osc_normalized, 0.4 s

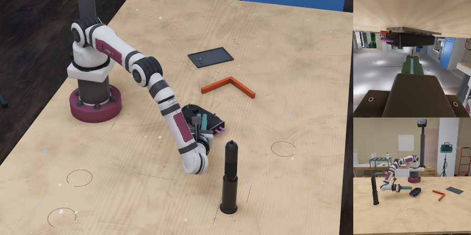R 373 -57 70, -16 98 -12, -99 -16 2, 6. Camera 686 -1460 1160, -21 77 -60, 96 26 -1

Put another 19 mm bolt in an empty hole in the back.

[-0.007, 0.007, -0.036, 0.014, 0.000, -0.014, 1.00]
